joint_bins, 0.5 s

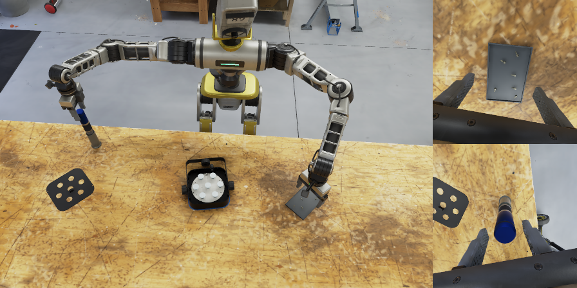R joints 133 98 -113 81 -99 109 -107, 296 -618 232, 0 0 -100, -100 0 0, 58. L joints 100 43 -125 68 -72 67 -31, 538 346 86, 0 0 -100, -76 -65 0, 100. Torso joints 379. Base. Camera 1158 27 1245, -59 -5 -81, -8 100 0

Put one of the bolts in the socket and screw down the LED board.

112 135 115 132 132 99 129 41 124 134 131 140 116 124 69 42 128 128 128 128
